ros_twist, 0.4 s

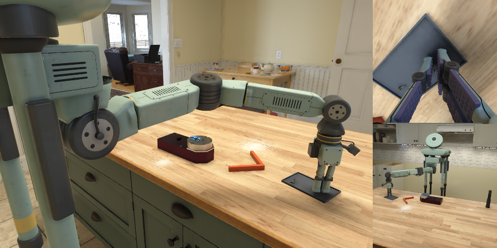R 777 -342 787, 0 0 -100, -82 -57 0, 6. Base. Camera 0 -513 1222, 69 65 -32, 69 -73 -1

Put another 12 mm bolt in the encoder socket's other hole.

twist: {linear: {x: -0.005, y: 0.106, z: 0.133}, angular: {x: 0.00, y: 0.00, z: -0.27}}
gripper: {position: 0.006}
cmd_vel: {linear: {x: 0.000, y: 0.000}, angular: {z: 0.000}}
